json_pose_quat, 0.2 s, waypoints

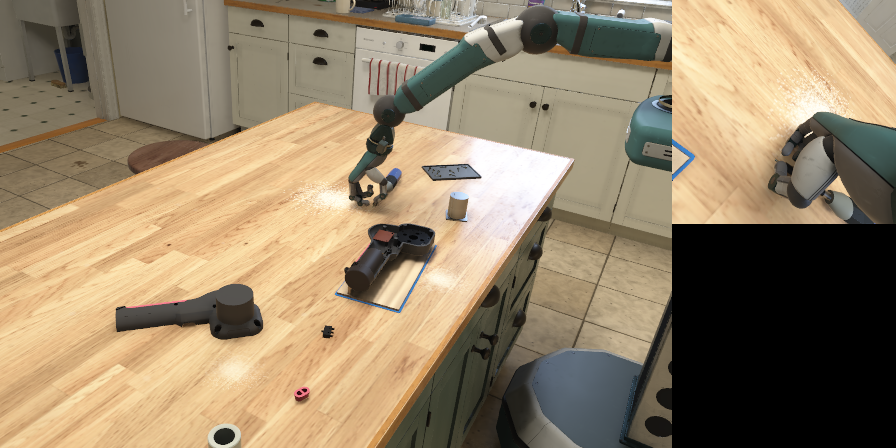R 654 269 17, -45 0 -90, 89 12 -44, 4, tips 18 33 106, 19 60 108, 7 44 74. Base. Camera 85 1429 653, 44 -76 -47, -85 -52 4
{"arm": {"position": [0.654, 0.269, 0.017], "rotation": [0.172, -0.647, -0.728, 0.151], "gripper": 0.004, "thumb": [0.018, 0.033, 0.106], "index": [0.019, 0.060, 0.108], "middle": [0.007, 0.044, 0.074]}, "base": [0.000, 0.000, 0.000]}

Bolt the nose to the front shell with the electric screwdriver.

{"arm": {"position": [0.654, 0.266, 0.022], "index": [0.018, 0.061, 0.108]}}
